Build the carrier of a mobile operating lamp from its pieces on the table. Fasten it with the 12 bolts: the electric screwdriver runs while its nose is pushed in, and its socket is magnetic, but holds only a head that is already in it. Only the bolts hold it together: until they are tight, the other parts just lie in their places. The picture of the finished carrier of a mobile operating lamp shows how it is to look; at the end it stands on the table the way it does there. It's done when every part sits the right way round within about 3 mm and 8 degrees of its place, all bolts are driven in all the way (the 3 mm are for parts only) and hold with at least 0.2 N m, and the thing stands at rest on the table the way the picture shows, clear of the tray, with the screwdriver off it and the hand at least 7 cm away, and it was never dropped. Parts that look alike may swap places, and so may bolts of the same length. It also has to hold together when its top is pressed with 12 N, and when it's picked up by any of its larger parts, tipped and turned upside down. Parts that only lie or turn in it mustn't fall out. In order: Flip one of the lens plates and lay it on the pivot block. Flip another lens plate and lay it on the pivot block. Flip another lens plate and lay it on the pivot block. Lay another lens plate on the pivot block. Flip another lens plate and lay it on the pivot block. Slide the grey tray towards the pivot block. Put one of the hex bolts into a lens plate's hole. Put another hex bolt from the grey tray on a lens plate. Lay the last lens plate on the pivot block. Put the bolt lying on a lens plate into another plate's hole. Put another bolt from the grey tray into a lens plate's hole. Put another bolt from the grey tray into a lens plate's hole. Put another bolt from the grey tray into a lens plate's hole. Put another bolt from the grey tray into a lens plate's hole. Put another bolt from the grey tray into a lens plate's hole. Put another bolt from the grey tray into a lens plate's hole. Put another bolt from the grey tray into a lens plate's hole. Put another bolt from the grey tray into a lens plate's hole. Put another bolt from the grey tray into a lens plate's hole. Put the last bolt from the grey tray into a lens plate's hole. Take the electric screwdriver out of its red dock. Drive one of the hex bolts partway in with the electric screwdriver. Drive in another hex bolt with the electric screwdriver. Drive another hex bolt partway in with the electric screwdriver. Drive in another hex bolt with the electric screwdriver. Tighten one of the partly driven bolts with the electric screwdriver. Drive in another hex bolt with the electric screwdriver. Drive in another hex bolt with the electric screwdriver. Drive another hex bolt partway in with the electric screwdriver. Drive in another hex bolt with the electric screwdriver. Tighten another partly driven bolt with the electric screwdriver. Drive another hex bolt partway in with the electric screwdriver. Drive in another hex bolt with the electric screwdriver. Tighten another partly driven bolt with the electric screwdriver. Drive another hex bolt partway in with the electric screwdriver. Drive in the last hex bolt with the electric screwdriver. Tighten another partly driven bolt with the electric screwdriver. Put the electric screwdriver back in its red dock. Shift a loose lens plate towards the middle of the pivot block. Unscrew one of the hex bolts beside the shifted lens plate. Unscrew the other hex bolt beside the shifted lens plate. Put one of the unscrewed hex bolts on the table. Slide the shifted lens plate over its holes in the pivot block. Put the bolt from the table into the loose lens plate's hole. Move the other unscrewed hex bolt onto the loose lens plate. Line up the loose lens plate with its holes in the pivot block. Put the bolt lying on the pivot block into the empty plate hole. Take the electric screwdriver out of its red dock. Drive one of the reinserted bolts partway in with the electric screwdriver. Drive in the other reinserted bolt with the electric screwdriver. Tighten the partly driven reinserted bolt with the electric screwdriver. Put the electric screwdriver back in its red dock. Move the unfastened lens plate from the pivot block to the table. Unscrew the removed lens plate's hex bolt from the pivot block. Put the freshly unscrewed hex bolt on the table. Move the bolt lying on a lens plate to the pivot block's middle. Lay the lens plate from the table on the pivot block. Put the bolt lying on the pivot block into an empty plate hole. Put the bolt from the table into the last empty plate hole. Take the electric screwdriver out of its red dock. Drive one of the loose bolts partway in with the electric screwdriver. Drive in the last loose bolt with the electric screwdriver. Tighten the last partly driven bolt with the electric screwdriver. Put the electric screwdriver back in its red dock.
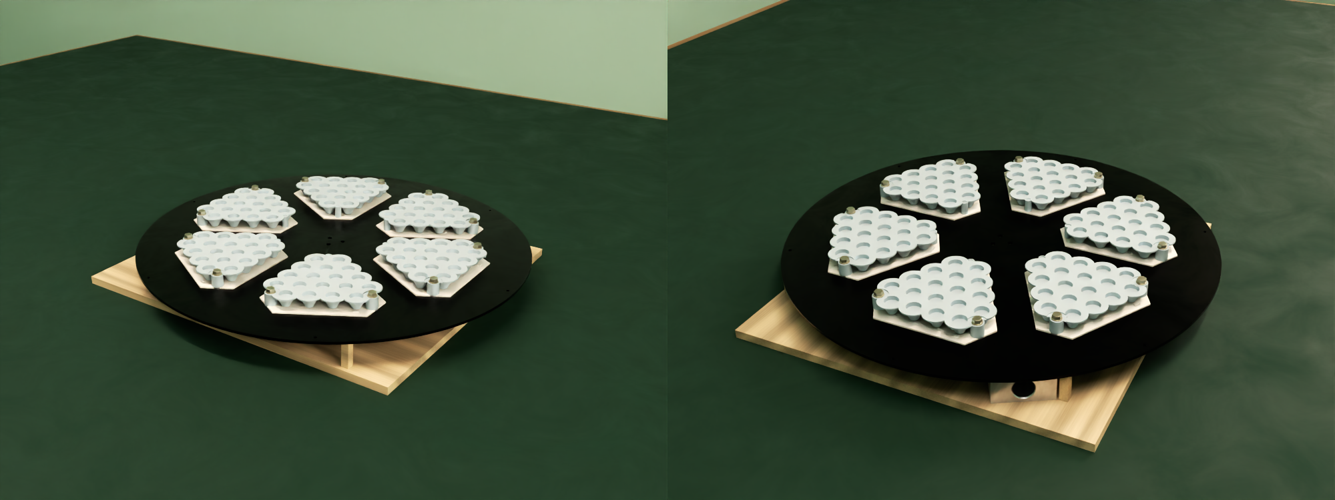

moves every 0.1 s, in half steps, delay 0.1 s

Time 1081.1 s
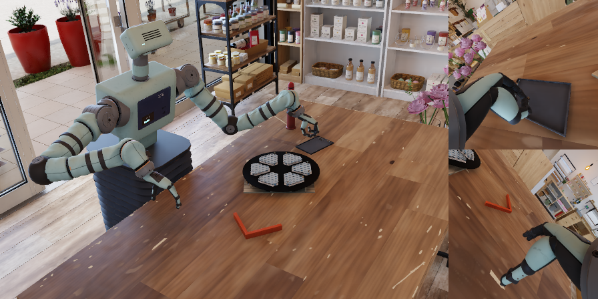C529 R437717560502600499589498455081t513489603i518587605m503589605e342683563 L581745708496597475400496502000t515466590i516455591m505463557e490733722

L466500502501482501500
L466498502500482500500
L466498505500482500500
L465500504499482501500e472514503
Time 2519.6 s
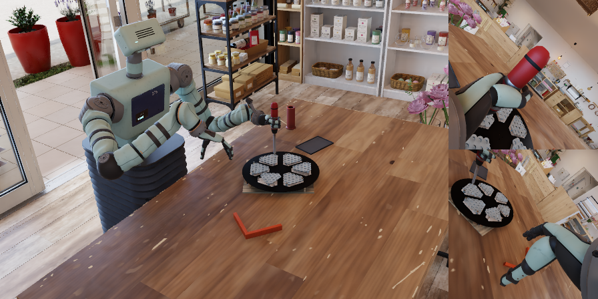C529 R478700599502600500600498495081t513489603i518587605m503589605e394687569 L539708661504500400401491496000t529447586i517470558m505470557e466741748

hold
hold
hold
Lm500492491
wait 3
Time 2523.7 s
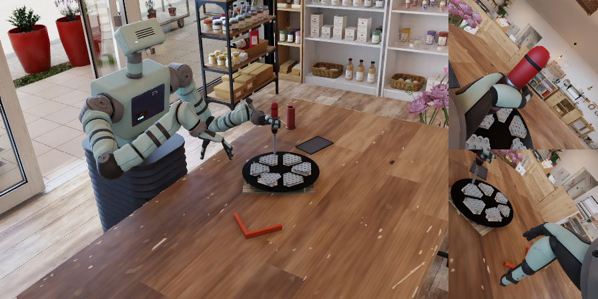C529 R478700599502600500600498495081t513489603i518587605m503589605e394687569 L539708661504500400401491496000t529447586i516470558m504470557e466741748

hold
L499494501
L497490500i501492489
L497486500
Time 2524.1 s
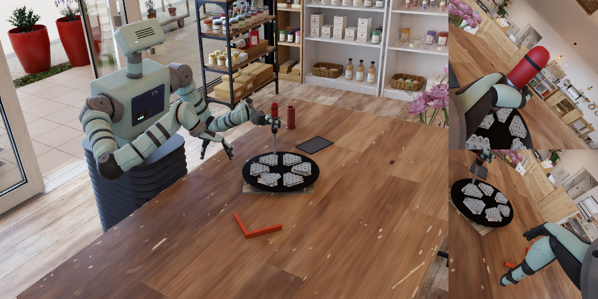C529 R478700599502600500600498496081t513489603i518587605m503589605e394687569 L539708661504500400401491496000t529447586i516470558m504470557e466741748

L497484497t500498499
L497484489501500499500
L499486476
L498490463
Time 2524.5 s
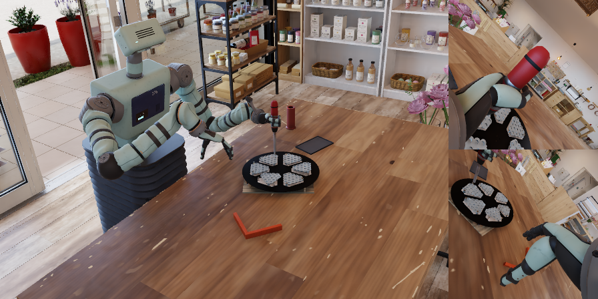C529 R478700599502600500600498496081t513489603i518587605m503589605e394686569 L539706659504500400400491496000t529447586i516470558m504470557e467741745

L496498453m501492492
L496500450t499497499
L495498452t499497498
L496498456
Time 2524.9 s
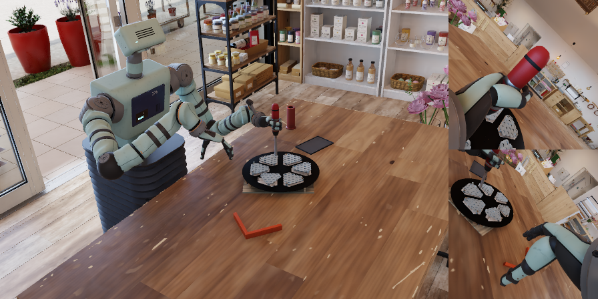C529 R478700598502600500600498495081t513489603i518587605m503589605e394686569 L539706649503500400400491497000t529447587i516470558m505470557e467742734

L498502463t499498499
L500508477
L500512492i502492489
L499514499
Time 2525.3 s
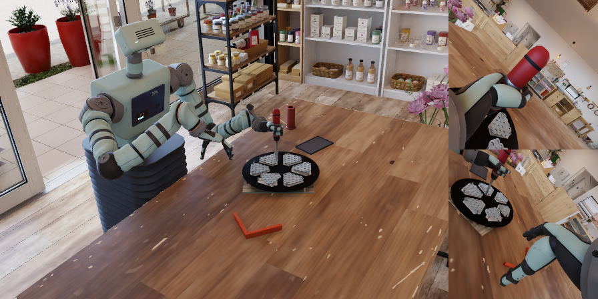C529 R478700598502600500600498496081t513489603i518587605m503589605e394686569 L539708642504500400400491496000t529447586i516470558m505470557e467742729

L497512503m500492491
L497508503
L497506500
L497500500i501492489
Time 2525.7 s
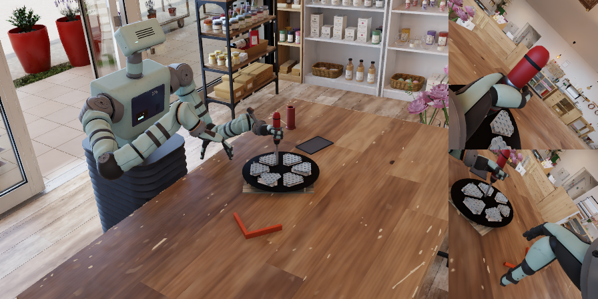C529 R478700599502600500600498495081t513489603i518587605m503589605e394686569 L539711642504500400400491496000t529447587i517470558m505470557e466742730

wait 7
Lm499492491
hold
hold
Lm500492491
hold
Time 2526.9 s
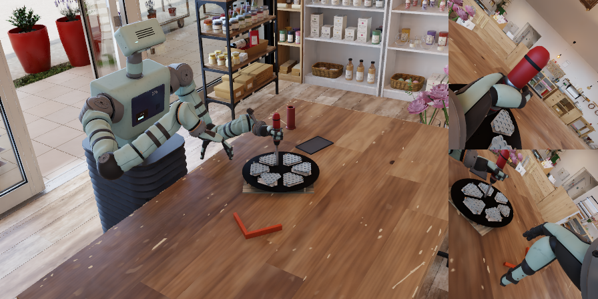C529 R478700599502600500600498495081t513489603i518587605m503589605e394686569 L539711641504500400400491496000t529447587i517470558m504470557e466742730

hold
hold
Lm501492491
hold
hold
hold
hold
hold
hold
hold
hold
hold
hold
hold
Lm500492491
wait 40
L497498503
hold
hold
L499496504
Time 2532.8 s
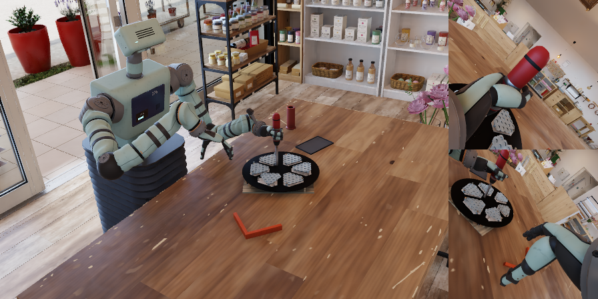C529 R478700599502600500600498496081t513489603i518587605m503589605e394686569 L539712642504500400400491496000t529447587i517470558m505470557e465742730

hold
L497496506
L497496506
L497496506
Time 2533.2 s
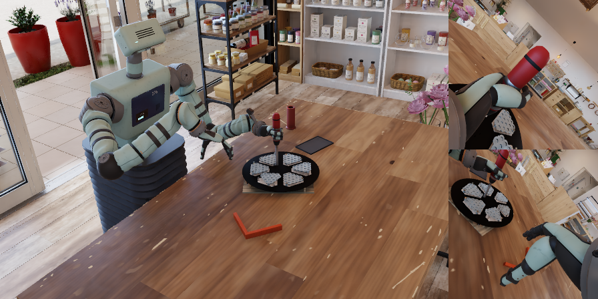C529 R478700598502600500600498496081t513489603i518587605m503589605e394686569 L539712642504500400400491496000t529447587i517470558m505470557e465742731

hold
L496496504
L497496506
hold
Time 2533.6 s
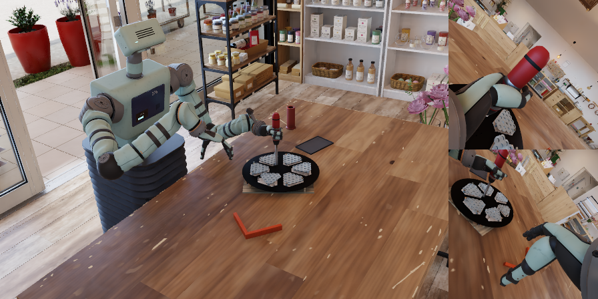C529 R478700598502600500600498495081t513489603i518587605m503589605e394686569 L538712643504500400400491496000t529447587i517470558m505470557e465743732

L499496504
hold
L497496503
hold
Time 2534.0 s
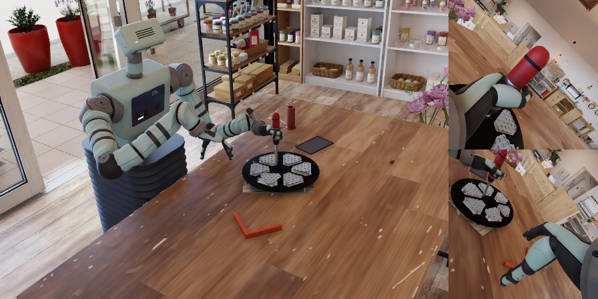C529 R478700599502600500600498495081t513489603i518587605m503589605e394686569 L539712644504500400400491496000t529447587i517470558m505470557e465743732

hold
hold
L499496501
hold
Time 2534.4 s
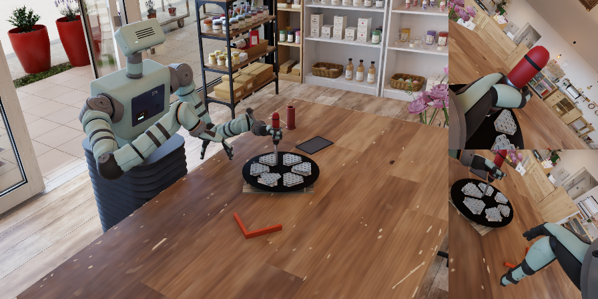C529 R478700599502600500600498496081t513489603i518587605m503589605e394686569 L538712644504500400400491496000t529447587i517470558m505470557e465743732

hold
hold
hold
hold
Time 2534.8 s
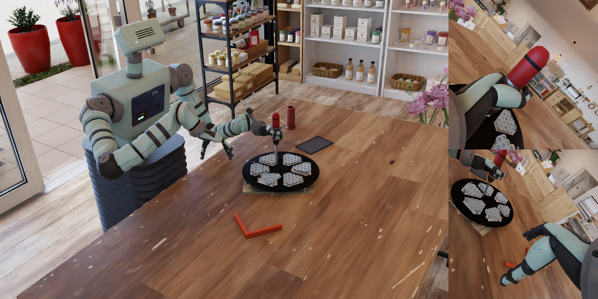C529 R478700599502600500600498496081t513489603i518587605m503589605e394686569 L538712644504500400400491496000t529447587i517470558m505470557e465743732

Li502492488
hold
hold
hold
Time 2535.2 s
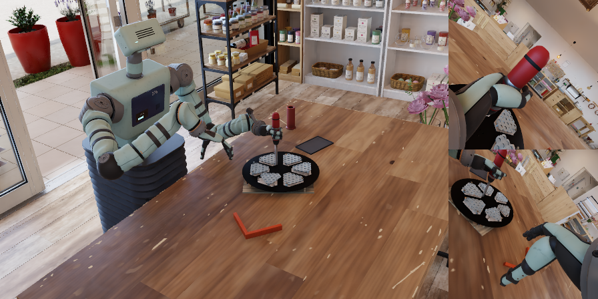C529 R478700599502600500600498496081t513489603i518587605m503589605e394686569 L538712644504500400400491496000t529447587i517470558m505470557e465743732

hold
hold
Li501492489
hold
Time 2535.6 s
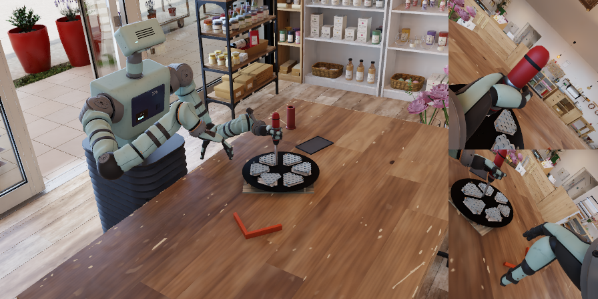C529 R478700599502600500600498495081t513489603i518587605m503589605e394686569 L538712644504500400400491496000t529447587i517470558m505470557e465743732

hold
hold
hold
hold
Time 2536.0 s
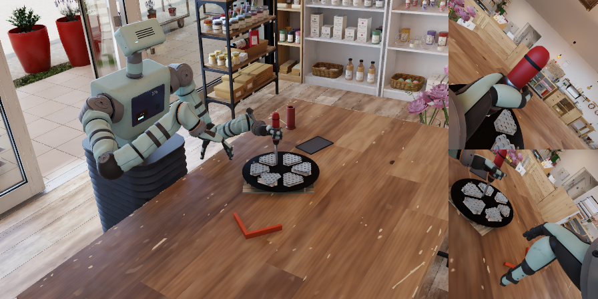C529 R478700599502600500600498495081t513489603i518587605m503589605e394686569 L538712644504500400400491496000t529447587i517470558m505470557e465743732

Lm499492491
hold
hold
Lm500492491
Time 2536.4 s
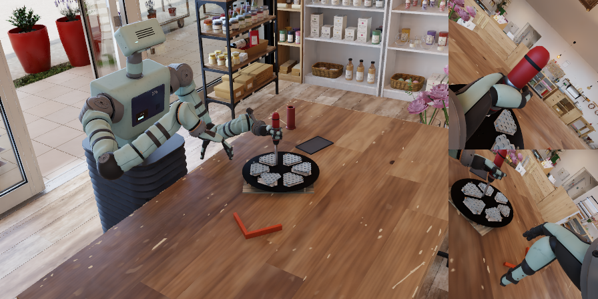C529 R478700599502600500600498495081t513489603i518587605m503589605e394686569 L538712644504500400400491496000t529447587i517470558m504470557e465743732

hold
hold
Lm501492491
hold
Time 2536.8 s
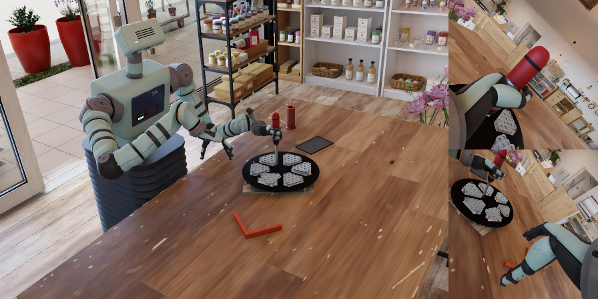C529 R478700599502600500600498495081t513489603i518587605m503589605e394686569 L538712644504500400400491496000t529447587i517470558m504470557e465743732

hold
hold
hold
hold
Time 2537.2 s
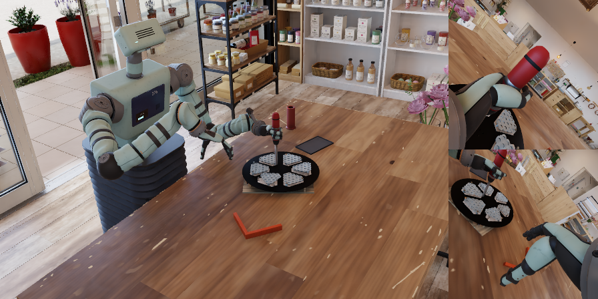C529 R478700599502600500600498495081t513489603i518587605m503589605e394686569 L538712644504500400400491496000t529447587i517470558m505470557e465743732

hold
hold
hold
hold
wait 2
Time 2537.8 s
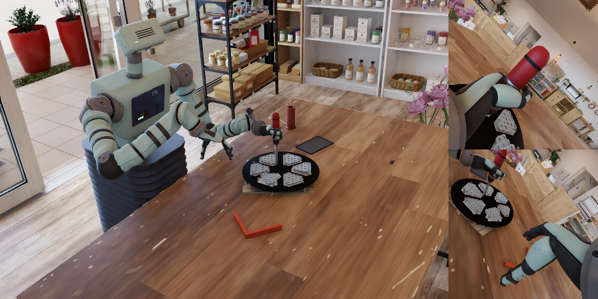C529 R478700599502600500600498496081t513489603i518587605m503589605e394686569 L538712644504500400400491496000t529447587i517470558m505470557e465743732

hold
hold
hold
hold
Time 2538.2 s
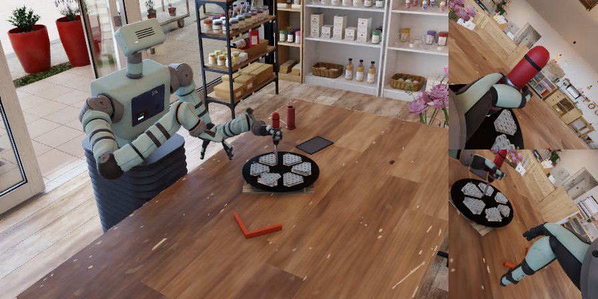C529 R478700599502600500600498495081t513489603i518587605m503589605e394686569 L538712644504500400400491496000t529447587i517470558m505470557e465743732

hold
hold
hold
hold
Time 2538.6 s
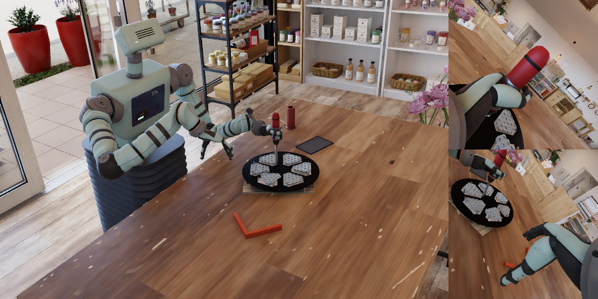C529 R478700599502600500600498495081t513489603i518587605m503589605e394686569 L538712644504500400400491496000t529447587i517470558m505470557e465743732

hold
hold
hold
hold
hold
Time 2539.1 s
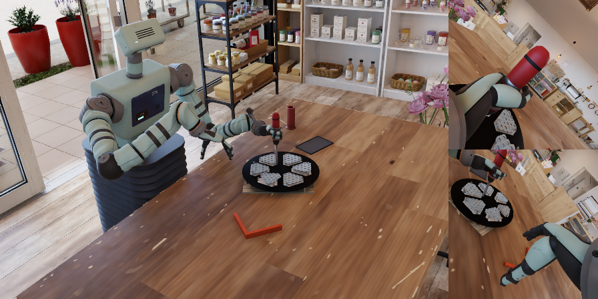C529 R478700599502600500600498495081t513489603i518587605m503589605e394686569 L538712644504500400400491496000t529447587i517470558m505470557e465743732

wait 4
L499496499
L500490497
L501484496
L500476497
L496470499
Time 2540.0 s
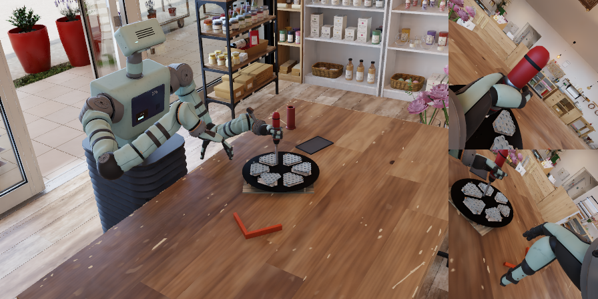C529 R478700599502600500600498495081t513489603i518587605m503589605e394686569 L539710643504500400400491496000t529447587i517470558m505470557e466742730

L496472501
L497478503
L500484503
hold
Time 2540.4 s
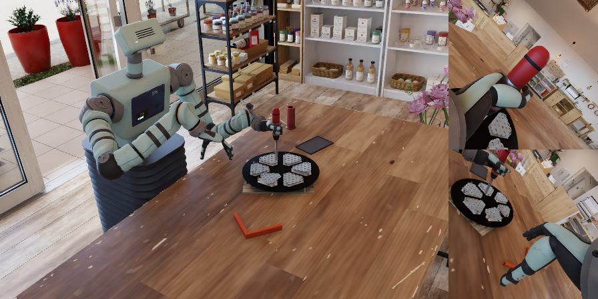C529 R478700599502600500600498496081t513489603i518587605m503589605e394686569 L539705643504500400400491496000t529447587i517470558m505470557e467741729

hold
hold
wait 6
L497496506
L497496520
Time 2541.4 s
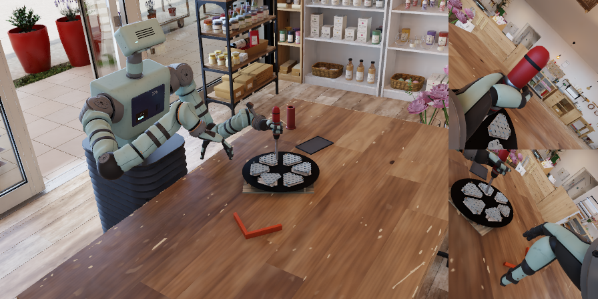C529 R478700598502600500600498495081t513489603i518587605m503589605e394686569 L539705643504500400400491496000t529447587i517470558m505470557e467742729

L497496540
L498496558
L501496569e506496569
L502496568
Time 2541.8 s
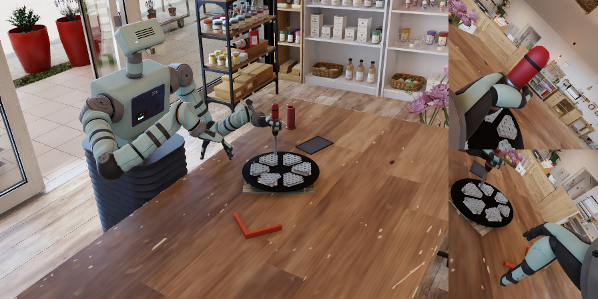C529 R478700599502600500600498496081t513489603i518587605m503589605e394687569 L539705655504500400400491496000t529447587i517470558m505470557e467742741

L499498554
L498500530
L497500511
Lm500492492
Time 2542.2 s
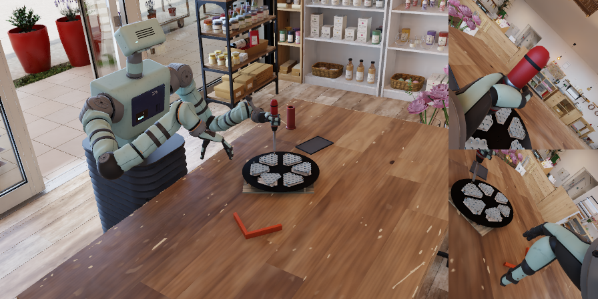C529 R478700599502600500600498495081t513489603i518587605m503589605e394687569 L539706662504500400400491496000t529447587i517470558m505470557e466741749

hold
hold
hold
hold
hold
hold
hold
Lm500492491
hold
hold
Li501492490
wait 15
Li502492489
hold
hold
hold
Li501492489
hold
hold
hold
hold
hold
hold
hold
hold
hold
hold
hold
hold
Lm501492491
hold
hold
hold
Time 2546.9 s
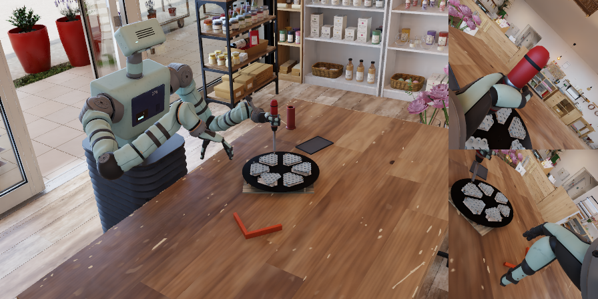C529 R478700599502600500600498495081t513489603i518587605m503589605e394687569 L539706662504500400400491496000t529447587i517470558m505470557e466741749

hold
Lm500492491
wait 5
L497500503
L494502503m500492491
L496504501
L496504501
L496502501
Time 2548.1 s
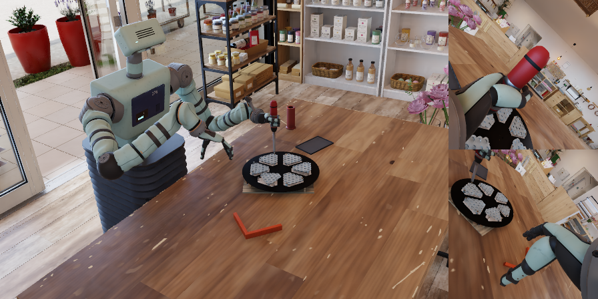C529 R478700599502600500600498496081t513489603i518587605m503589605e394687569 L539708663504500400400491496000t529447587i517470558m505470557e465741749

hold
L499498501
L499500501
L497500500
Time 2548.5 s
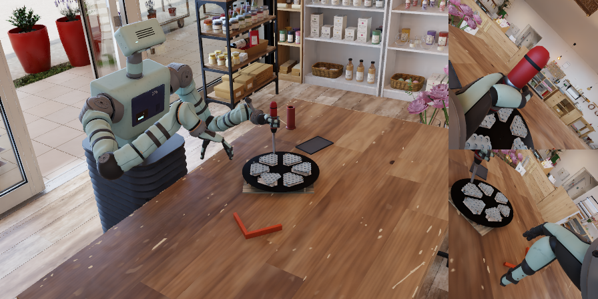C529 R478700599502600500600498495081t513489603i518587605m503589605e394687569 L538708663504500400400491496000t529447587i517470558m505470557e465741750

L497500500
L499496501
L499496501
hold
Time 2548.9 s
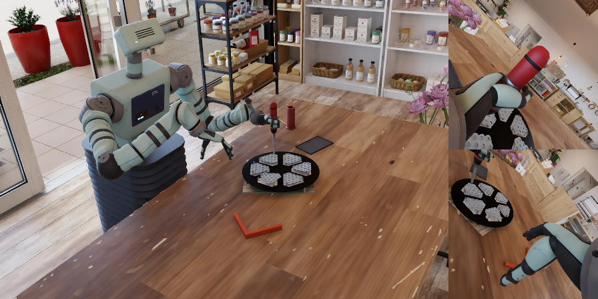C529 R478700599502600500600498495081t513489603i518587605m503589605e394687569 L538709663504500400400491496000t529447587i517470558m505470557e465741750

hold
hold
hold
hold
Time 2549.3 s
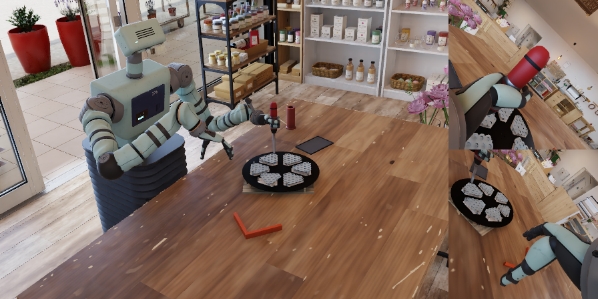C529 R478700599502600500600498496081t513489603i518587605m503589605e394687569 L538709663504500400400491496000t529447587i517470558m505470557e465741750

hold
hold
hold
hold
hold
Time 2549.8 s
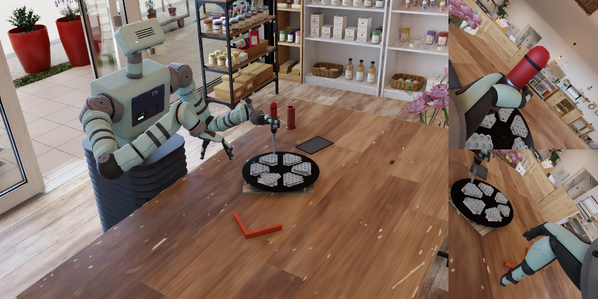C529 R478700599502600500600498495081t513489603i518587605m503589605e394687569 L538709663504500400400491496000t529447587i517470558m505470557e465741750

hold
hold
hold
hold
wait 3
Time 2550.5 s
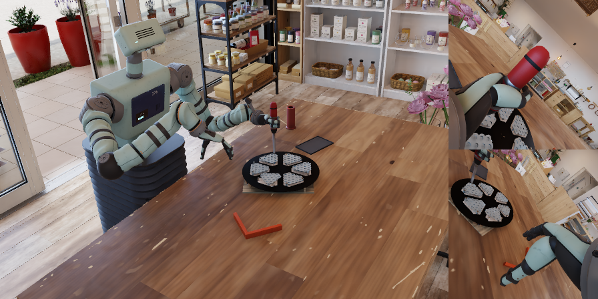C529 R478700599502600500600498495081t513489603i518587605m503589605e394687569 L538709663504500400400491496000t529447587i517470558m505470557e465741750

hold
hold
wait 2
Lm499492491
hold
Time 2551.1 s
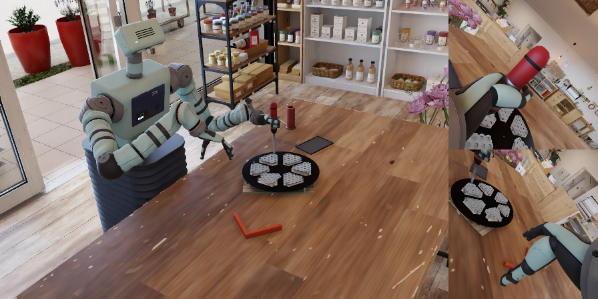C529 R478700599502600500600498496081t513489603i518587605m503589605e394687569 L538709663504500400400491496000t529447587i517470558m504470557e465741750

hold
L497496500m500492491
hold
hold
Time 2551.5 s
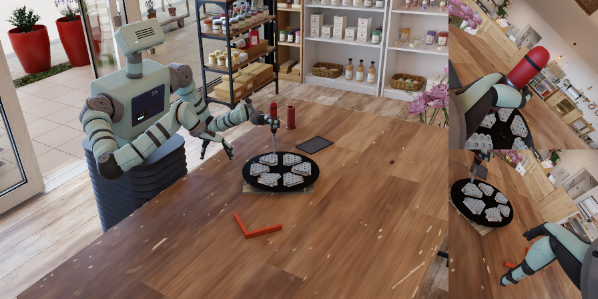C529 R478700599502600500600498495081t513489603i518587605m503589605e394687569 L538709663504500400400491496000t529447587i517470558m504470557e465741750

Lm501492491
hold
hold
L497496500
